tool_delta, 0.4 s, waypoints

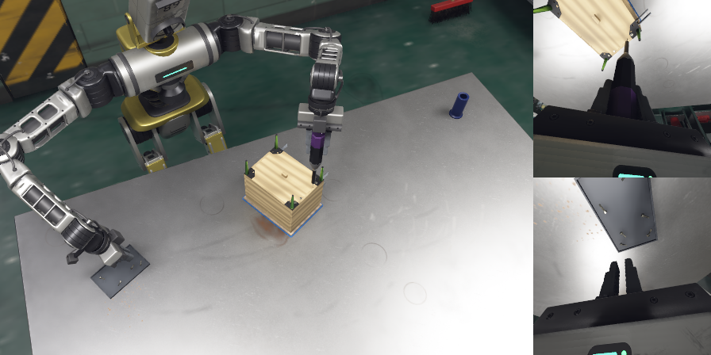R -405 1295 633, 32 93 18, -61 6 79, 11. L 122 1056 821, -3 95 -31, 99 0 -12, 34. Base. Camera 2148, -1 82 57, 100 1 0

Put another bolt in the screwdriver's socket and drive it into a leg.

R541510495502519546500 L500500498500500500490 B500500500
